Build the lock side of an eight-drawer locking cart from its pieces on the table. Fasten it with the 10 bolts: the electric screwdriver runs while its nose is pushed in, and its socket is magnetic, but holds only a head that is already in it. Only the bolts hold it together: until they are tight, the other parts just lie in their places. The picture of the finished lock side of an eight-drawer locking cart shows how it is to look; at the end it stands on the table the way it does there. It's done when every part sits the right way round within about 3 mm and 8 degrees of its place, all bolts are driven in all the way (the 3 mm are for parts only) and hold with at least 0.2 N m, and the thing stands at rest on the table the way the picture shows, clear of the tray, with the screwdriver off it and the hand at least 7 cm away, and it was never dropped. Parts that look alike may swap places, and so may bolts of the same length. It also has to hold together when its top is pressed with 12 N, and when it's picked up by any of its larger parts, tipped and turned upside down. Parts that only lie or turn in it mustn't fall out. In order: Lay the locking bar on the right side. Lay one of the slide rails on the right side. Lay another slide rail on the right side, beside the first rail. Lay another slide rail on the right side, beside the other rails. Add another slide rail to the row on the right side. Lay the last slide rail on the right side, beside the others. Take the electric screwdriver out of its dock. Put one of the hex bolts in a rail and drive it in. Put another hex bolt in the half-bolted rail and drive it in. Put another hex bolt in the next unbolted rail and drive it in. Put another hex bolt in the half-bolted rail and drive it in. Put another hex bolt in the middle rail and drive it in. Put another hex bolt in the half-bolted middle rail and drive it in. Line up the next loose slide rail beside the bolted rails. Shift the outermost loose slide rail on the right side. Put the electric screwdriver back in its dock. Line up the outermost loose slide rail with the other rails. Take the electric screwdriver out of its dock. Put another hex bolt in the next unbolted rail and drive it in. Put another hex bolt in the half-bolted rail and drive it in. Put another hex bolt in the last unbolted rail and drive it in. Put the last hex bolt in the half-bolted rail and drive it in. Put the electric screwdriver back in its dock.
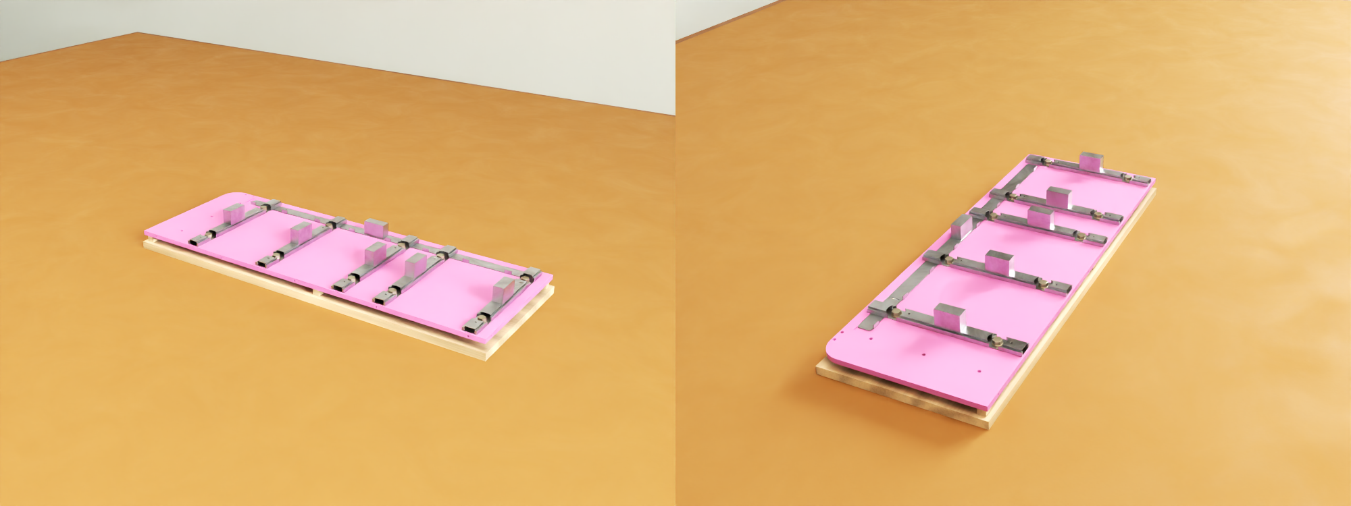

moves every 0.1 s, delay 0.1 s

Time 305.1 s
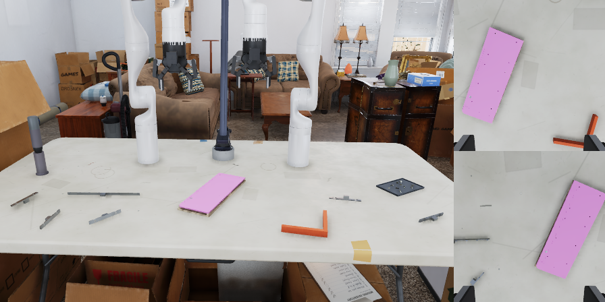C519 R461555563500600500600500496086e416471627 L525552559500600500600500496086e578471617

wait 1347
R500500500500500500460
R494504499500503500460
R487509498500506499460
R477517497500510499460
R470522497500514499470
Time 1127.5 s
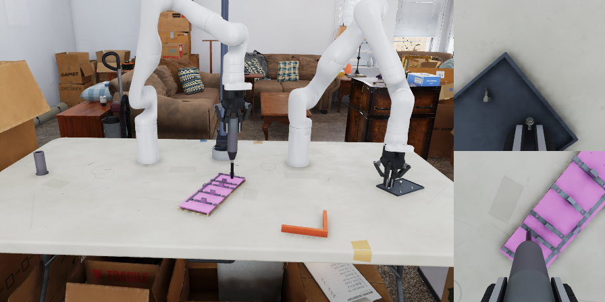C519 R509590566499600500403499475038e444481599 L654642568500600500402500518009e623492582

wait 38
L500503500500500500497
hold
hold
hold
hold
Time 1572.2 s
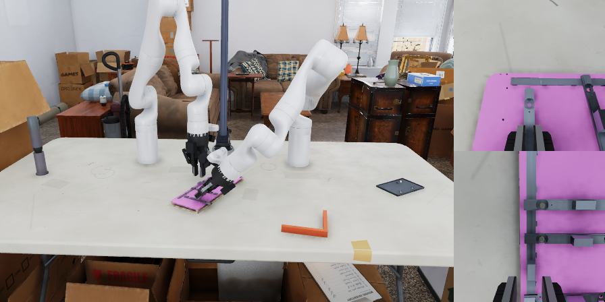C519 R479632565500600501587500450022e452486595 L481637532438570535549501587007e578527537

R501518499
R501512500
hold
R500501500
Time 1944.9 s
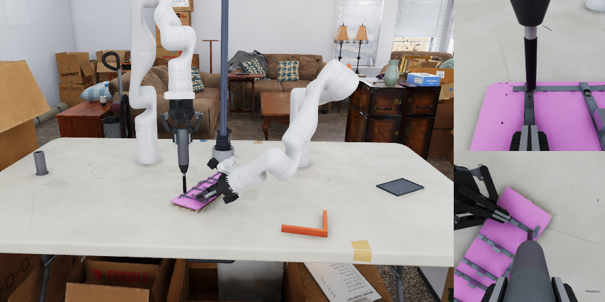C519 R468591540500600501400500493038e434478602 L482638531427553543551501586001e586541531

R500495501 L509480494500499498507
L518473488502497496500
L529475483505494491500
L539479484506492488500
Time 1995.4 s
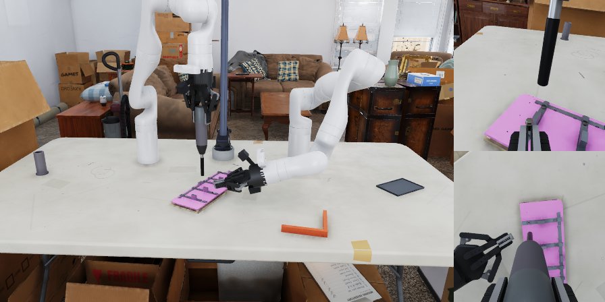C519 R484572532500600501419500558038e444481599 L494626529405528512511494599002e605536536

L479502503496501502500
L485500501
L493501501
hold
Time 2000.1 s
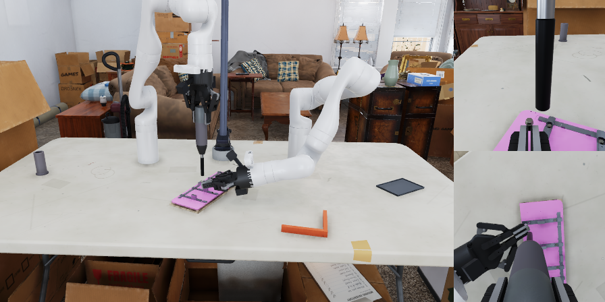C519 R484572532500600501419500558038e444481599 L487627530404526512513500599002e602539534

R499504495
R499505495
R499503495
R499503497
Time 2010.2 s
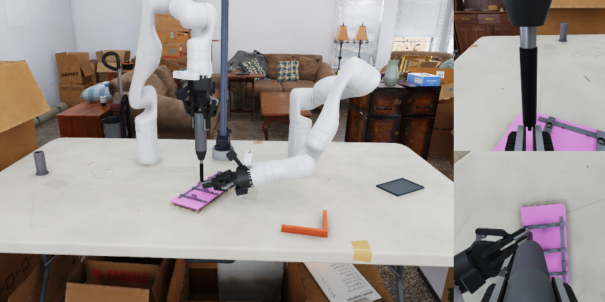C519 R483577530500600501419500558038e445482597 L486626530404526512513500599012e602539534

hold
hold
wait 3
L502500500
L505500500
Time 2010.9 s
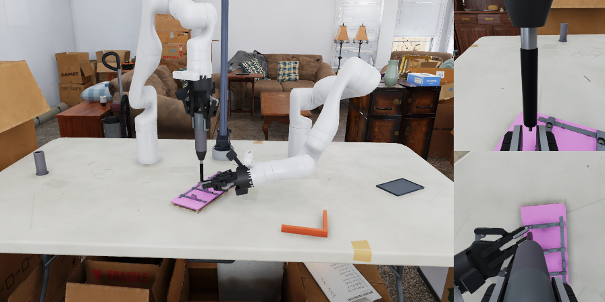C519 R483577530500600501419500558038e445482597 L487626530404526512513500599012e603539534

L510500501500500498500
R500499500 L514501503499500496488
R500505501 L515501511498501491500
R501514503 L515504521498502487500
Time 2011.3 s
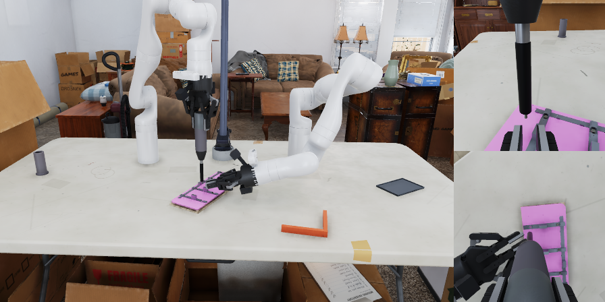C519 R483577530500600501419500558038e445482597 L491627531405530512513500599012e604536535

R502522504 L511502527497502484500
R502524503 L510504529497502483500
R500522502 L509502529497502483500
R499518501 L509504527498501483500
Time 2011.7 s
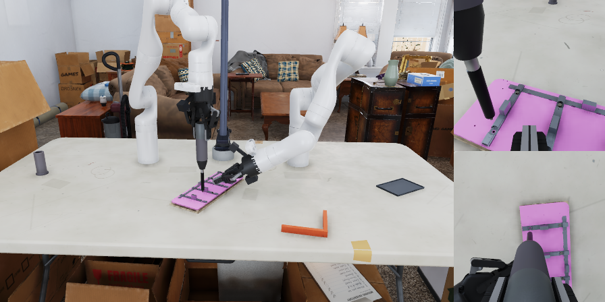C519 R484586531500600501419500558038e446483596 L496628542415551513516501599000e599520543

R499511500 L507509523498502485500
L505516519498502488500
L504518511499501493500e486499499
L502514505
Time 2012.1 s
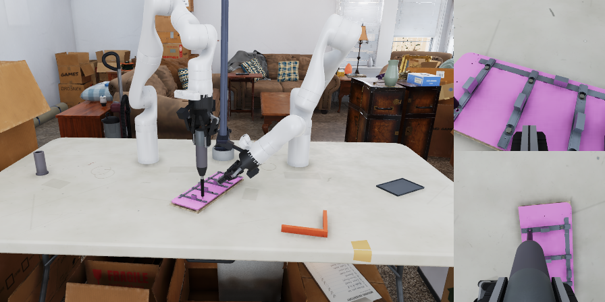C519 R484591531500600501419500558038e447484595 L498633551427567513518501598000e590509549

L501512501500500499500
L500509500
L499506499
L500505500
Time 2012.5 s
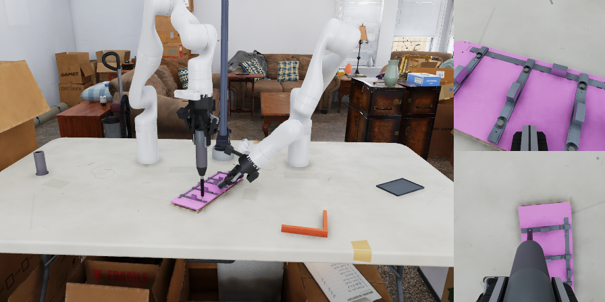C519 R484591531500600501419500558038e447484595 L499638552428568513518501598000e589512547

L500504500
L501504500
L501505500
hold
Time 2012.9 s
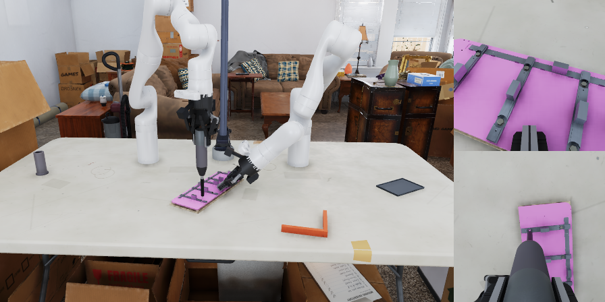C519 R484591531500600501419500558038e447484595 L499638552427567513518501598000e590514546

hold
hold
hold
hold
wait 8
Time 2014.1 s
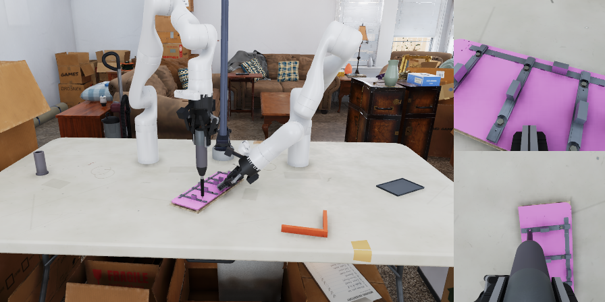C519 R484591531500600501419500558038e447484595 L499638552427567513518501598000e590514545

hold
hold
hold
hold
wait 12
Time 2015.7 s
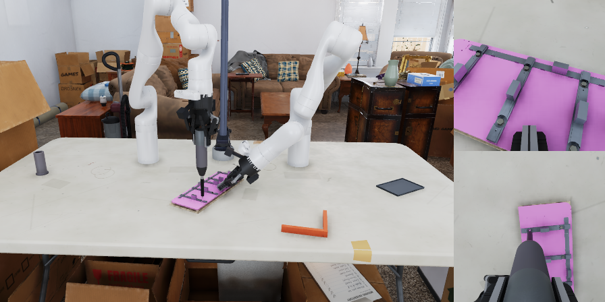C519 R484591531500600501419500558038e447484595 L499638552427567513518501598000e590514545

hold
hold
hold
hold
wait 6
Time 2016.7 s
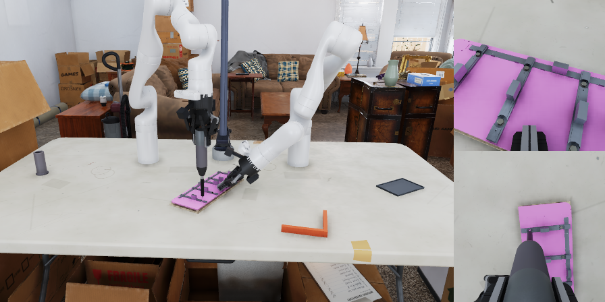C519 R484591531500600501419500558038e447484595 L499638552427567513518501598000e590514545

hold
hold
hold
hold
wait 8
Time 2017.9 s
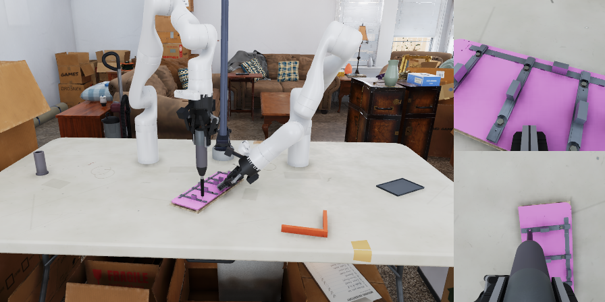C519 R484591531500600501419500558038e447484595 L499638552427567513518501598000e590514545

hold
hold
hold
hold
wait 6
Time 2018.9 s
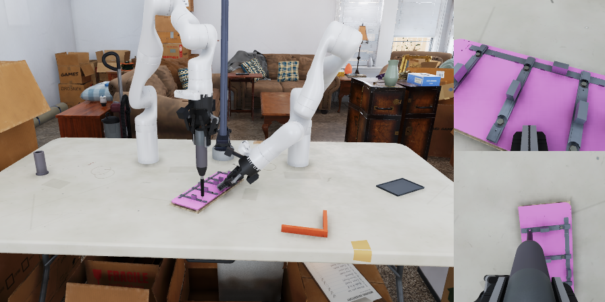C519 R484591531500600501419500558038e447484595 L499638552427567513518501598000e590514545

hold
hold
hold
hold
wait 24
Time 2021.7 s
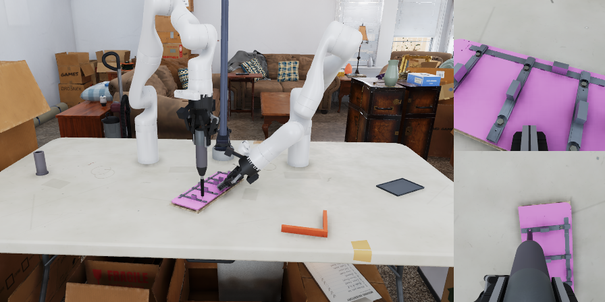C519 R484591531500600501419500558038e447484595 L499638552427567513518501598000e590514545

hold
hold
hold
hold
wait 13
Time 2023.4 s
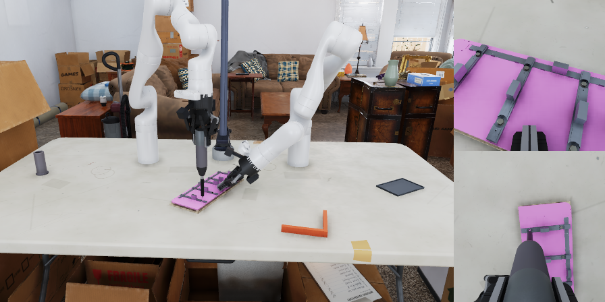C519 R484591531500600501419500558038e447484595 L499638552427567513518501598000e590514545

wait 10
R500499499
R500500499
R499501498
R498501498
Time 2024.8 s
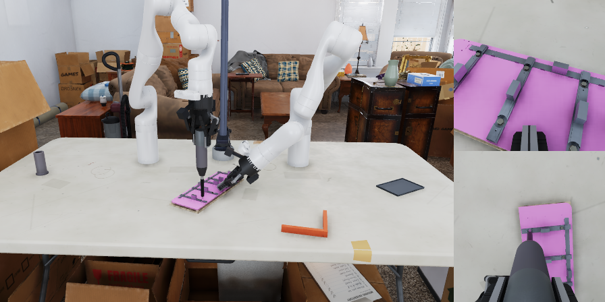C519 R484591531500600501419500558038e447484595 L499638552427567513518501598000e590514545

R498501498
R499502499
hold
R500500500
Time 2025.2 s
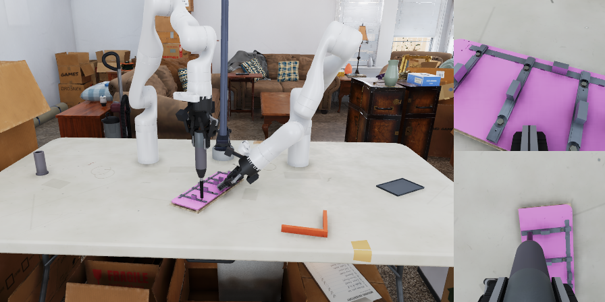C519 R483592530500600501419500558038e447484594 L499638552427567513518501598000e590514545

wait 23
R500499500
R500501500
R500502500
R500503500
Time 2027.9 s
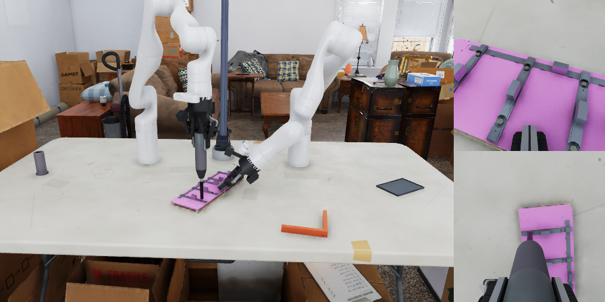C519 R483593530500600501419500558038e447484594 L499638552427567513518501598000e590514545

R500502500
R500502500
R500502500
hold
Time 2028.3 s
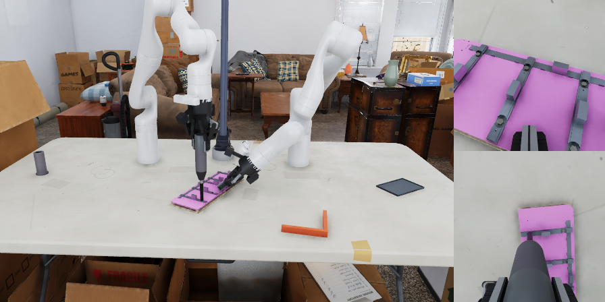C519 R483594530500600501419500558038e447485594 L499638552427567513518501598000e590514545

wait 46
R500501501
R500502501
R500504500
R500504500500500500500
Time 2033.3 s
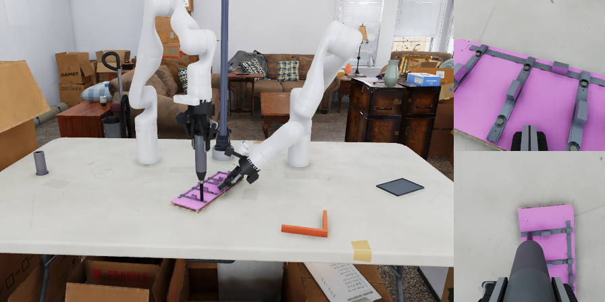C519 R483594530500600500419500558038e447484594 L499638552427567513518501598000e590514545

R500504500
hold
hold
R500504500
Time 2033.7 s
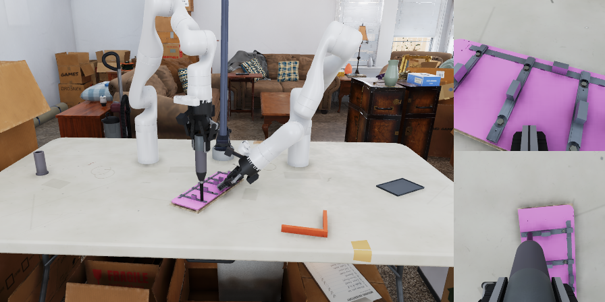C519 R483595530500600500419500558038e447485594 L499638552427567513518501598000e590514545

hold
R500504500
hold
hold
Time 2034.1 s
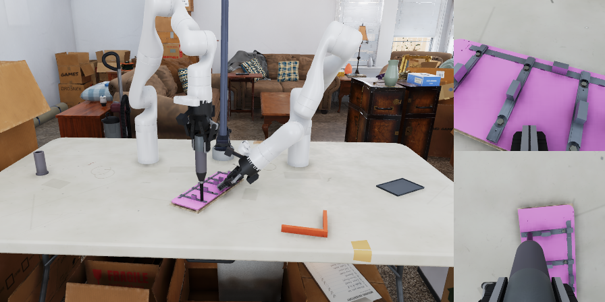C519 R483595530500600500419500558038e447485594 L499638552427567513518501598000e590514545

hold
R500504500
hold
hold
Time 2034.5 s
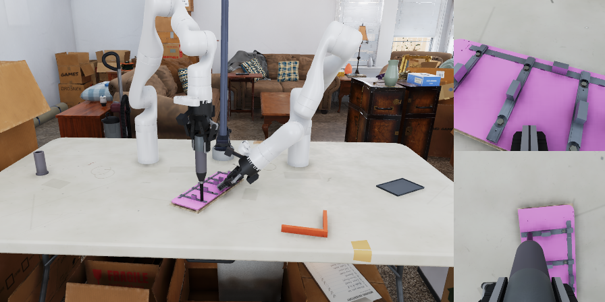C519 R483595530500600500419500558038e447485594 L499638552427567513518501598000e590514545

hold
R500504500
hold
R500505500
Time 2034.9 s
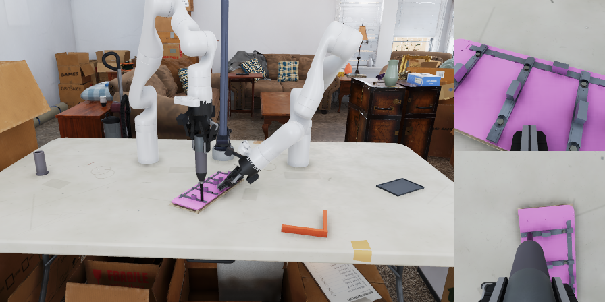C519 R483595530500600500419500558038e447485594 L499638552427567513518501598000e590514545

hold
hold
hold
R500505500
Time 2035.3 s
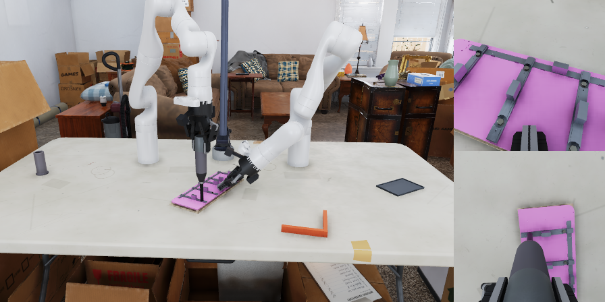C519 R483596530500600500419500558038e448485594 L499638552427567513518501598000e590514545

hold
hold
hold
hold
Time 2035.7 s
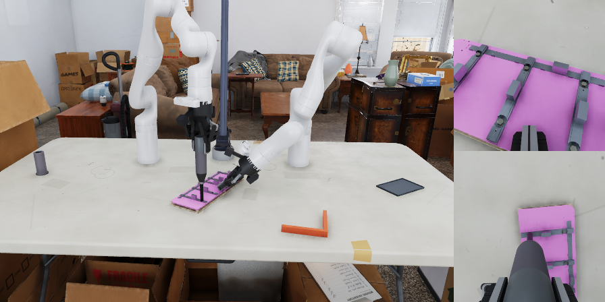C519 R483596530500600500419500558038e448485593 L499638552427567513518501598000e590514545

hold
hold
hold
hold
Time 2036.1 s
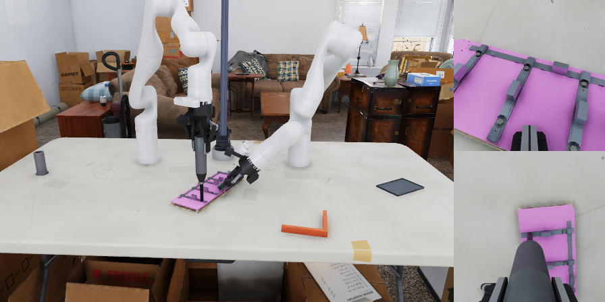C519 R483596530500600500419500558038e448485593 L499638552427567513518501598000e590514545

hold
hold
hold
hold
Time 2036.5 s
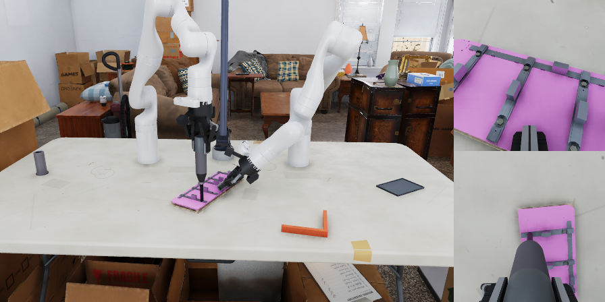C519 R483596530500600500418500557038e448485594 L499638552427567513518501598000e590514545

hold
hold
hold
hold
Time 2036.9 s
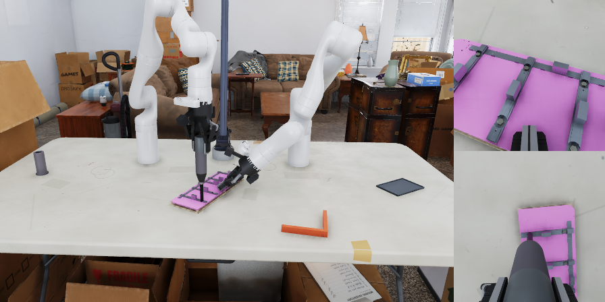C519 R483596530500600500419500558038e448485593 L499638552427567513518501598000e590514545

R500501500
R500498500
R500495500
R500494500
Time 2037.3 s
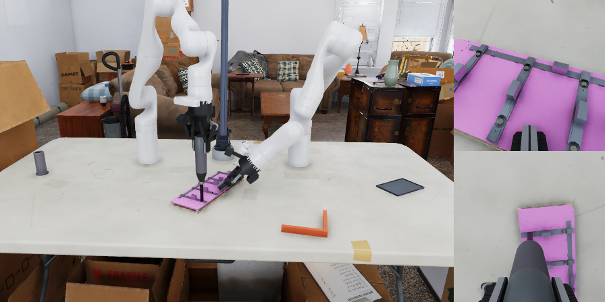C519 R483595530500600500419500558038e447485594 L499638552427567513518501598000e590514545

R500491500
R501486500
R502485501
R502488503
